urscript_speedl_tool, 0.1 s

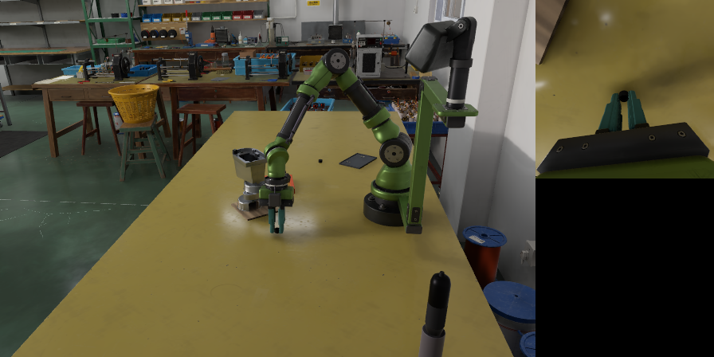R 4 624 1093, -2 98 -17, 99 0 -15, 16. Camera 648, -1 39 92, 100 4 0

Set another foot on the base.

speedl(in_tool([-0.006, -0.012, -0.104, 0.00, 0.00, 0.00]), a=5)
rq_move(255)
